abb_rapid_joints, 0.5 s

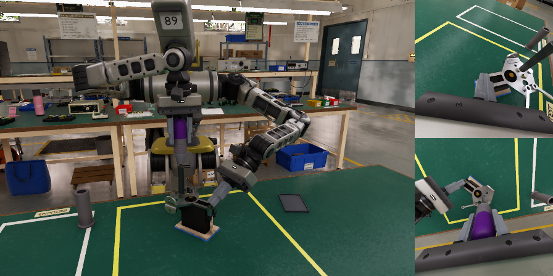R joints 100 13 -84 80 -81 100 58, 460 -14 1026, 0 -1 -100, 17 -98 1, 36. L joints 55 44 -68 96 -93 39 -28, 521 69 865, 35 -72 -60, -90 -44 0, 0. Torso joints 374. Base. Camera 1174 -16 1234, -95 10 -28, 11 99 -1
T_ROB_R: MoveAbsJ [100.2,12.7,-83.8,80.0,-81.5,100.5,58.5], vmax, fine, tool0;
T_ROB_R: g_MoveTo 36.0;
T_ROB_L: MoveAbsJ [54.8,44.3,-67.6,95.9,-92.6,39.3,-28.0], vmax, fine, tool0;
T_ROB_L: g_MoveTo 0.0;
Set_torso [373.9];
Set_base [0.0,0.0,0.0];

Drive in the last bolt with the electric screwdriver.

T_ROB_R: MoveAbsJ [100.9,12.1,-82.9,81.5,-80.3,101.1,61.0], vmax, fine, tool0;
T_ROB_R: g_MoveTo 25.9;
T_ROB_L: MoveAbsJ [54.6,43.7,-68.3,94.9,-92.9,39.7,-28.3], vmax, fine, tool0;
